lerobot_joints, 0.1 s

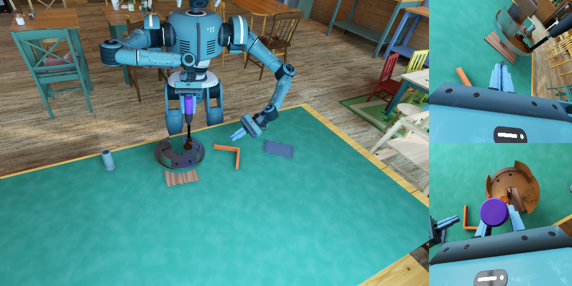R joints 95 31 -96 121 -123 89 -82, 464 -81 256, 58 -5 -81, -9 -100 0, 35. L joints 47 49 -66 87 -54 40 -53, 510 120 126, 24 -86 -44, -84 -41 35, 3. Torso joints 417. Base. Camera 1368 -167 876, -73 17 -66, 18 98 6
{"right_j1.pos": 95.0, "right_j2.pos": 30.6, "right_j3.pos": -96.4, "right_j4.pos": 121.2, "right_j5.pos": -123.5, "right_j6.pos": 88.6, "right_j7.pos": -82.3, "right_grip.pos": 31, "left_j1.pos": 46.6, "left_j2.pos": 49.4, "left_j3.pos": -66.5, "left_j4.pos": 87.5, "left_j5.pos": -53.8, "left_j6.pos": 40.0, "left_j7.pos": -53.3, "left_grip.pos": 2, "t1.pos": 416.6, "forward.pos": 0.0, "left.pos": 0.0, "turn_left.pos": 0.0}

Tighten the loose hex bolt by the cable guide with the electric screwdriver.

{"right_j1.pos": 94.7, "right_j2.pos": 30.6, "right_j3.pos": -96.6, "right_j4.pos": 121.0, "right_j5.pos": -123.6, "right_j6.pos": 88.3, "right_j7.pos": -82.4, "right_grip.pos": 1, "left_j1.pos": 39.8, "left_j2.pos": 43.4, "left_j3.pos": -57.9, "left_j4.pos": 84.8, "left_j5.pos": -49.2, "left_j6.pos": 40.8, "left_j7.pos": -73.7, "left_grip.pos": 0, "t1.pos": 416.4, "forward.pos": 0.0, "left.pos": 0.0, "turn_left.pos": 0.0}
